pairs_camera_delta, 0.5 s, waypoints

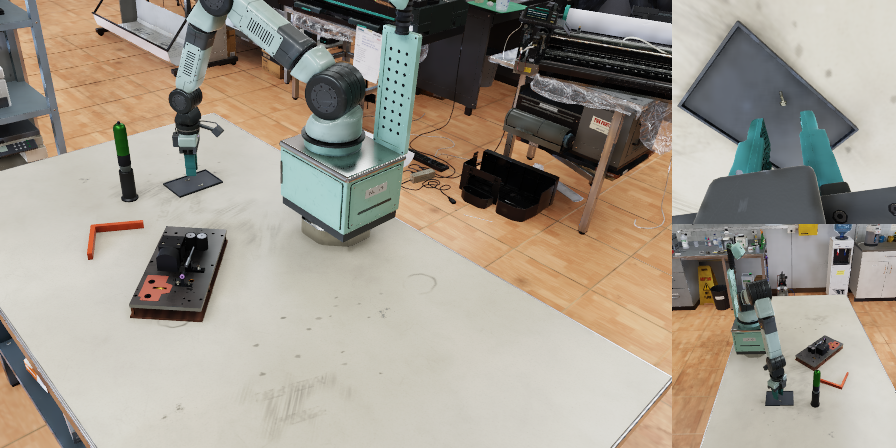R -429 -164 1850, -5 84 54, -8 -55 83, 28. Camera 933, 5 -84 -54

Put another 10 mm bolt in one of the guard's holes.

position x=+0 y=+15 z=+11 rotation rx=+0.1 ry=-1.9 rz=-1.2 grip=-18
